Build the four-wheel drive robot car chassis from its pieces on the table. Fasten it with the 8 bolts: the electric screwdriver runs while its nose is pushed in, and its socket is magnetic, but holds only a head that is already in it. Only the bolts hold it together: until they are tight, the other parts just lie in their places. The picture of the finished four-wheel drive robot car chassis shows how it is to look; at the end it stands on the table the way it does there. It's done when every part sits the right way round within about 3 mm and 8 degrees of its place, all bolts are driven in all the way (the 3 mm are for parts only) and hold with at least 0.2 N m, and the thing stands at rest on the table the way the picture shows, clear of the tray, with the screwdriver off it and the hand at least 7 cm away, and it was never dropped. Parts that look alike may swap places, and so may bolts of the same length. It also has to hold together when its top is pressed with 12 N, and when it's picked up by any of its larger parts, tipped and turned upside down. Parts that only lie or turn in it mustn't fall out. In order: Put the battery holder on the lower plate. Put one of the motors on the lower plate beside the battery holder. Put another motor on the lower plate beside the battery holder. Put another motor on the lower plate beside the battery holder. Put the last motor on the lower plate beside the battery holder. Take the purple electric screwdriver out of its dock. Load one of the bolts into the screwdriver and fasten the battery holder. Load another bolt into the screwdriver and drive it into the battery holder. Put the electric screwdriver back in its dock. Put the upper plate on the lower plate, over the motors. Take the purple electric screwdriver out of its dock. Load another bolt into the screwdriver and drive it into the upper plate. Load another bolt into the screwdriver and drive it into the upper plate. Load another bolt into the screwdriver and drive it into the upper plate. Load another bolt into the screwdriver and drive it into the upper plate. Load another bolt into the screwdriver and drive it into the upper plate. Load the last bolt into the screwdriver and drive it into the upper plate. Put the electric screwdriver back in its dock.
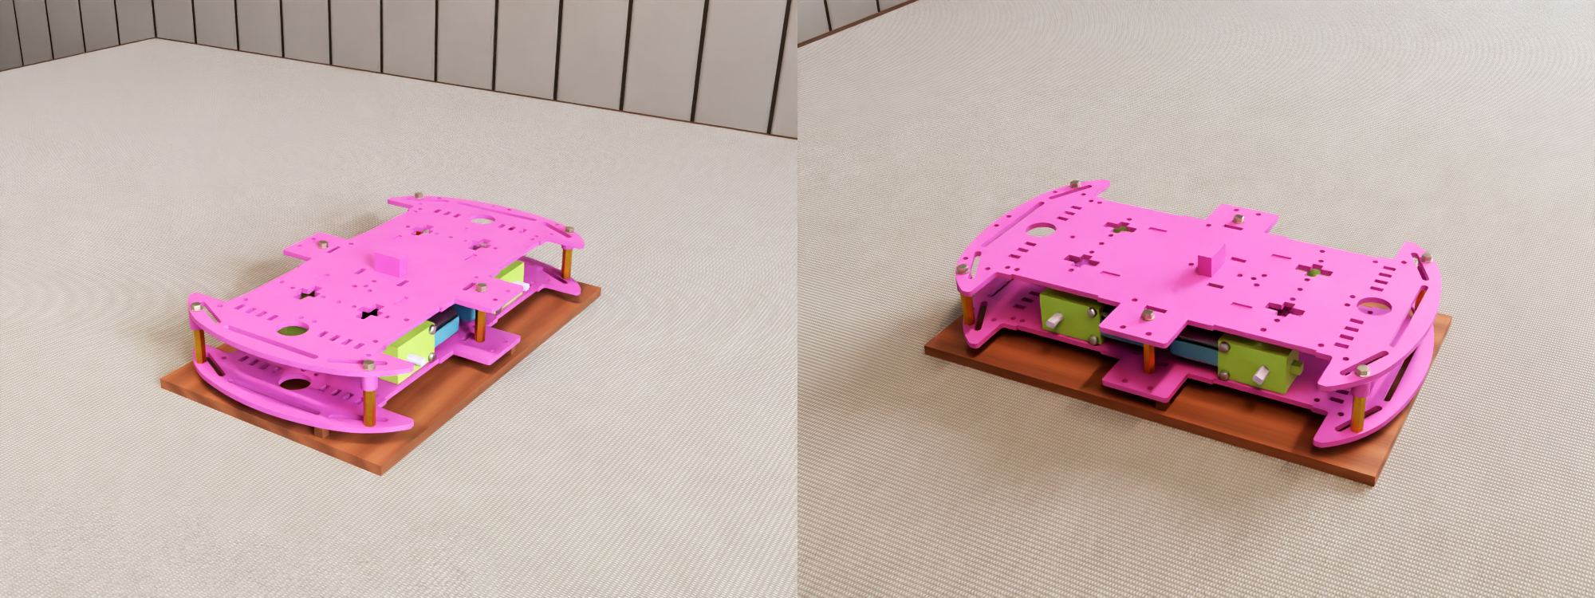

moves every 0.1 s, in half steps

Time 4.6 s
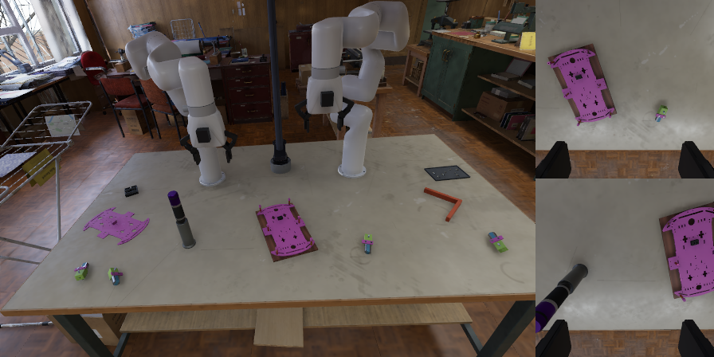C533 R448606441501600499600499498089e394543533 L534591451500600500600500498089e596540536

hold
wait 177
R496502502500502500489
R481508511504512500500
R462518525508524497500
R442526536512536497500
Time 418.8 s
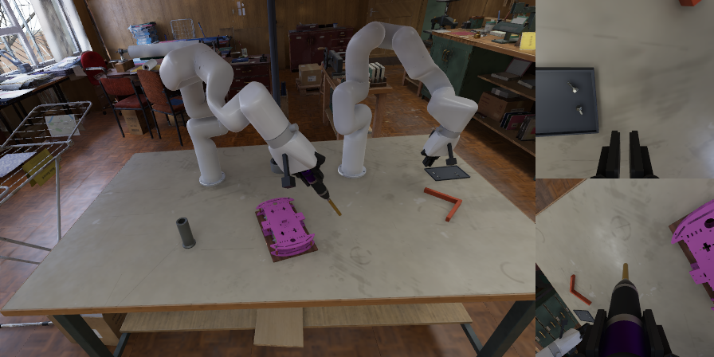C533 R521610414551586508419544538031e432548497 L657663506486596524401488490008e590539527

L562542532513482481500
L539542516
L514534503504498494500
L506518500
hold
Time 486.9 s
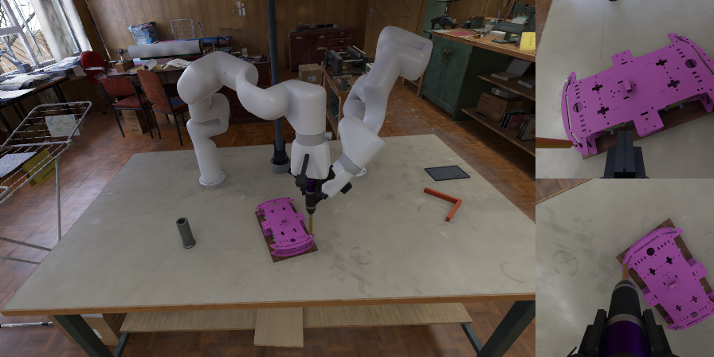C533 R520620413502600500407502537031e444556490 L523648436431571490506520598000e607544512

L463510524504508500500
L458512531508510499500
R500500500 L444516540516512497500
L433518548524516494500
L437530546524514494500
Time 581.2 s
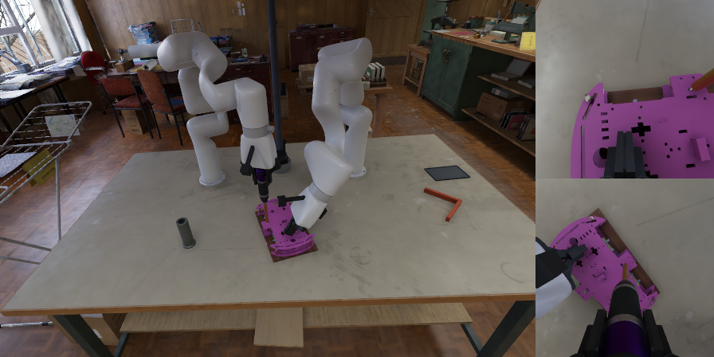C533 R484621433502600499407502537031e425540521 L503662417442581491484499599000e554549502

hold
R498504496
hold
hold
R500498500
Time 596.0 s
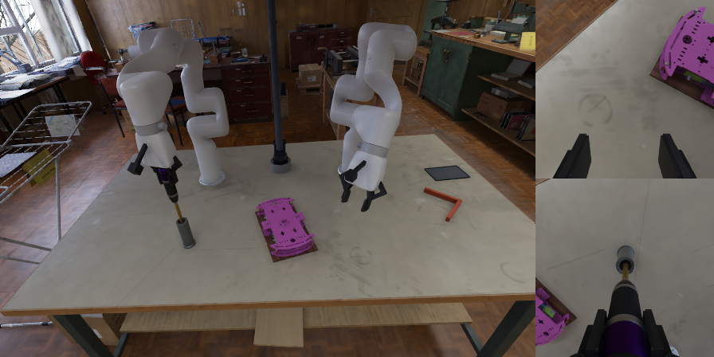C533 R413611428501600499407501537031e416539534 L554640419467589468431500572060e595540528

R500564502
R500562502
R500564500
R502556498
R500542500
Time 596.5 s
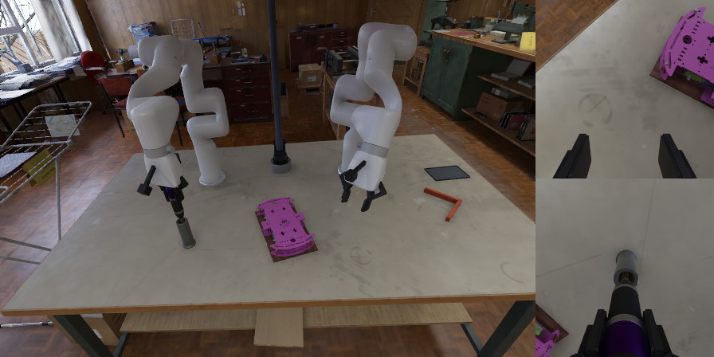C533 R414629428501600500407501537031e416539530 L554640419467589468431500572060e595540528

R498526500
R498520502
R498516502
R500508502
R500502502
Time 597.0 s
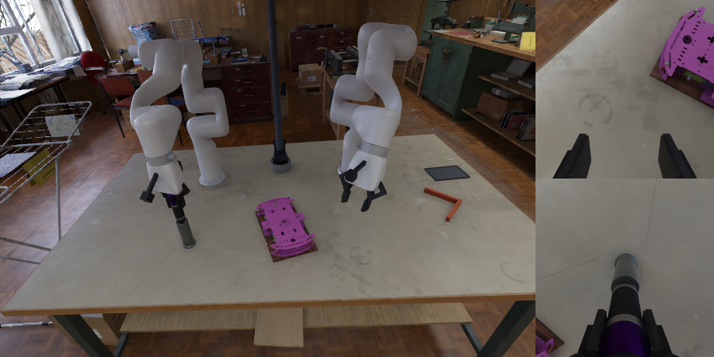C533 R414634428501600499407501537031e417539529 L554640419467589468431500572060e595540528

hold
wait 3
R500502502502500500529
hold
hold
hold
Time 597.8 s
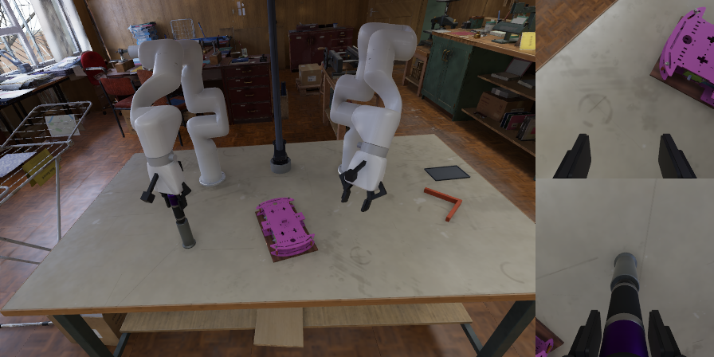C533 R414635428501600499407501537047e417539529 L554640419467589468431500572060e595540528

hold
hold
hold
hold
R500492500
R500476500
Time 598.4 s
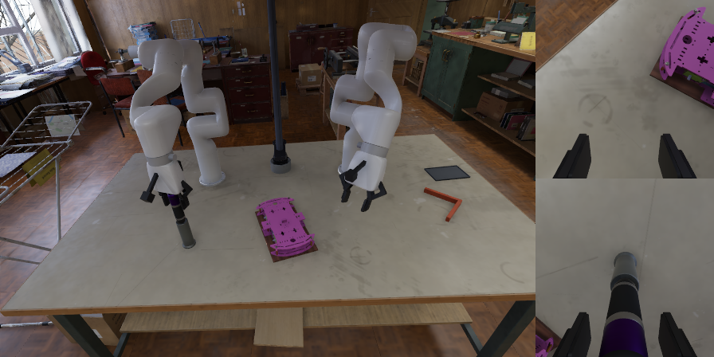C533 R414634428501600500407501537060e417539529 L554640419467589468431500572060e595540528

R498454498
R498436500
R500428502
R500426498
R500440498
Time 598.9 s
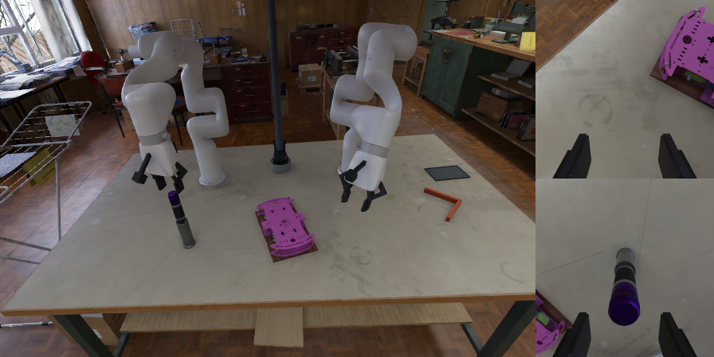C533 R413617428501600499407501537060e416539534 L554640419467589468431500572060e595540528

R498454498502498498500
R500470498
R498490498502500500500
R502498500
hold
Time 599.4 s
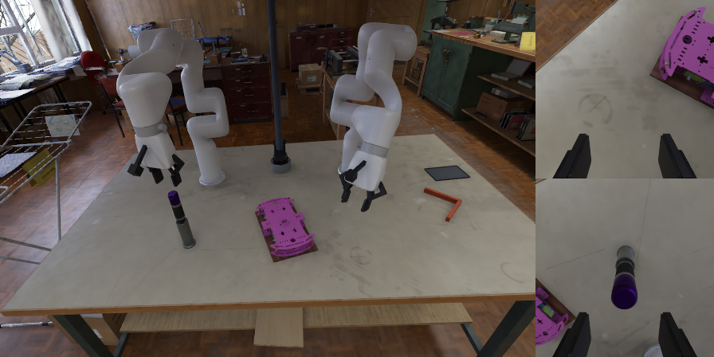C533 R413612428502600500407502536060e416539534 L554640419467589468431500572060e595540528

R500500500
hold
hold
R500500500
hold
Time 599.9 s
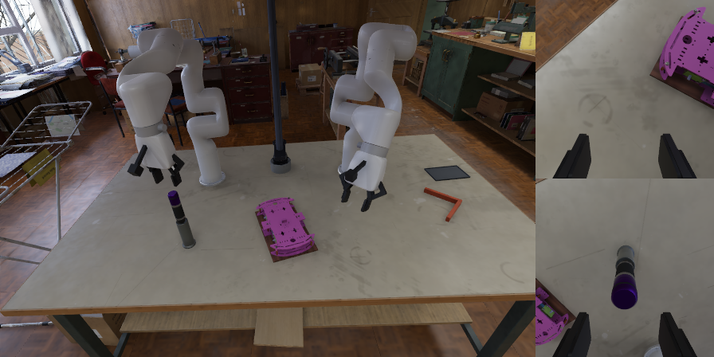C533 R413612428502600500407502536060e416539534 L554640419467589468431500572060e595540528

hold
hold
hold
hold
hold
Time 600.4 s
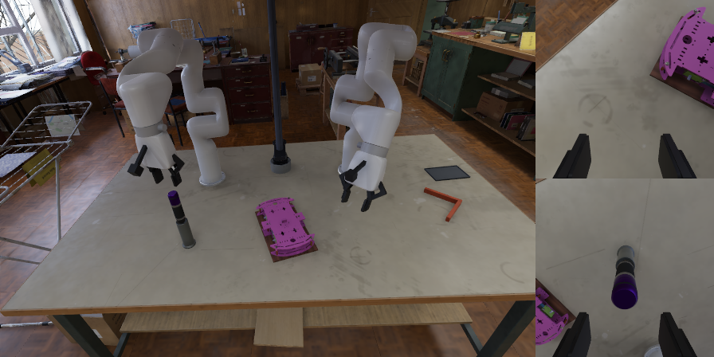C533 R413612428502600500407502536060e416539534 L554640419467589468431500572060e595540528

done
